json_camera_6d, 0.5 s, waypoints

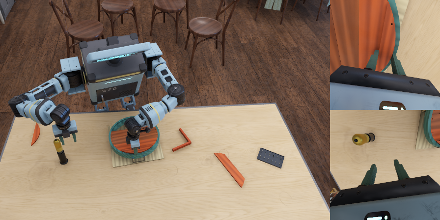R -500 161 1560, -3 70 72, 94 -22 26, 49. L -173 230 1737, 0 70 72, 22 70 -68, 35. Base. Camera 1495, 3 -70 -71
{"right": {"position": [-0.500, 0.161, 1.560], "rotation": [-0.341, -0.680, 0.650, 0.940, -0.224, 0.258], "gripper": 0.049}, "left": {"position": [-0.173, 0.230, 1.737], "rotation": [0.976, -0.153, 0.156, 0.218, 0.700, -0.680], "gripper": 0.035}, "base": [0.000, 0.000, 0.000]}

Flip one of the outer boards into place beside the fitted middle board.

{"right": {"position": [-0.500, 0.161, 1.560], "rotation": [-0.341, -0.679, 0.650, 0.940, -0.225, 0.258], "gripper": 0.049}, "left": {"position": [-0.174, 0.228, 1.738], "rotation": [0.977, -0.163, 0.137, 0.213, 0.759, -0.616], "gripper": 0.025}, "base": [0.000, 0.000, 0.000]}
